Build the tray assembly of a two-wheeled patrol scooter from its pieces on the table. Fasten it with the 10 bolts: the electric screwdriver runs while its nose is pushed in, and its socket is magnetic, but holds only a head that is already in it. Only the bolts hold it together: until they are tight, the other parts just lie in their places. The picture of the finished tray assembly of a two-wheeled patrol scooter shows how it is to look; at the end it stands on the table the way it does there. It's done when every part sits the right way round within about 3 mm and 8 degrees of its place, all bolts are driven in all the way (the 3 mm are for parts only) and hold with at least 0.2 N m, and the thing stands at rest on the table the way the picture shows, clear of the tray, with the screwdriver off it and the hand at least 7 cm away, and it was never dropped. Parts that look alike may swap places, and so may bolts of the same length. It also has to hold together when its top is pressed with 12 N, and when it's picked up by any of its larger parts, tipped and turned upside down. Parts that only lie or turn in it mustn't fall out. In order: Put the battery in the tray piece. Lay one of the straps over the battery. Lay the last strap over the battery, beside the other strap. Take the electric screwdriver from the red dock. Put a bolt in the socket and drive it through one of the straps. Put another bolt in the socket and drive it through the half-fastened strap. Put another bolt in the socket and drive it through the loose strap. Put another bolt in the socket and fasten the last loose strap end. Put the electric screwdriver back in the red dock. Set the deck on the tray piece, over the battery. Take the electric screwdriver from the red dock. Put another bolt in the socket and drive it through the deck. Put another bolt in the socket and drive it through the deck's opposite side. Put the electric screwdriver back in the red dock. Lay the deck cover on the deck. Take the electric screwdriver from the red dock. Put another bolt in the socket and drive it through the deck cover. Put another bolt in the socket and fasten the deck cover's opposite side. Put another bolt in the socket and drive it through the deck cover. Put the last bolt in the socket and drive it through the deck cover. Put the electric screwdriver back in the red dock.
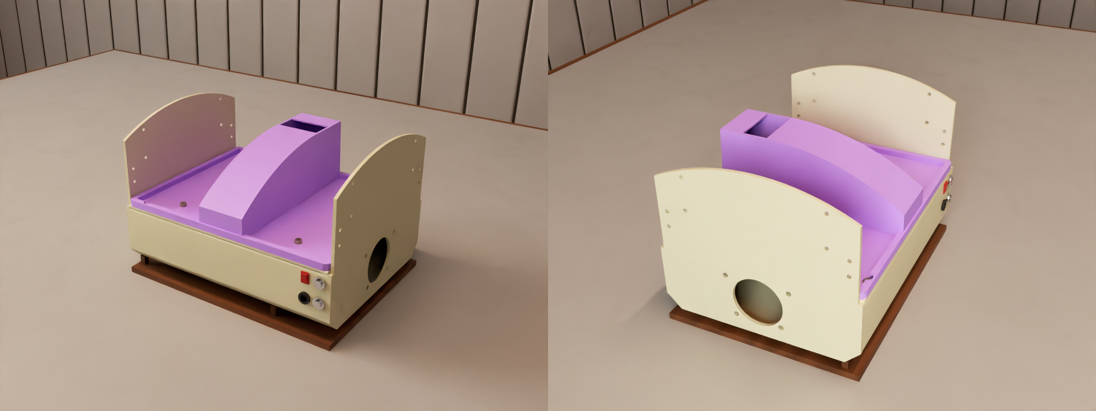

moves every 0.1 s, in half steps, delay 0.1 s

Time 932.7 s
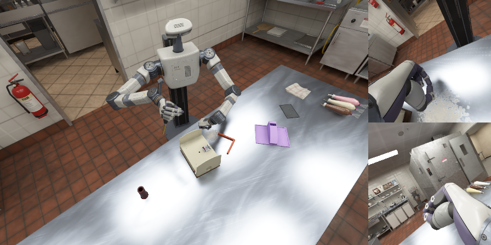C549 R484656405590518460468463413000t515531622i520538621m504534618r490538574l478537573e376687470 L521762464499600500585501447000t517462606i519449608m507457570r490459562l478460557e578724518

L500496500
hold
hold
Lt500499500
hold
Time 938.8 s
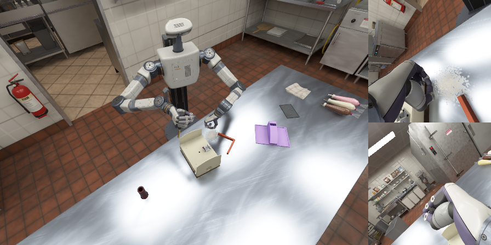C549 R504673407598513488489492401000t515531622i520538621m504534618r490538574l478537573e386694465 L533748449503586450593479469000t517462606i519449608m507457570r490459562l478460557e590722530

R571566500530472488500e541512479 L543460447441480503500i500502499
R570562502529472489500 L541458446442480501500
R570556506529474489500e543490478 L535458448445482500500
R563548507525478490500 L530462455449484500500
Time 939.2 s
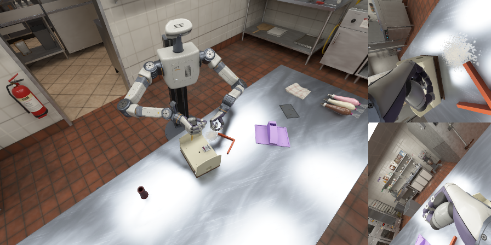C549 R520687408599502511511515402000t515531622i520538621m504534618r490538574l478537573e395696460 L542738436512558419596472494000t517462606i519449608m507457570r490459562l478460557e594726539

R548540505519482491500 L529472463457486502500
R532532502515486496500 L523482471471490502500
R522520499510490498500 L512488479480494500500
R513510500 L505492489489496499500
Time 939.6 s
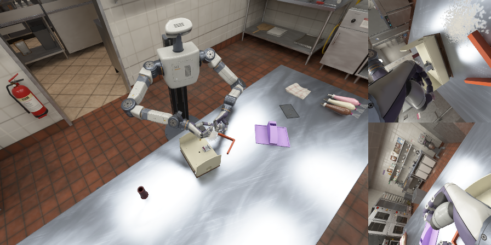C549 R527694409598495521522524406000t515531622i520538621m504534618r490538574l478537573e401693458 L547733429518539410596473507000t517462606i519449608m507457570r490459562l478461557e594728543

L501498498496498500500
R499498502501500503500r500502492
hold
hold
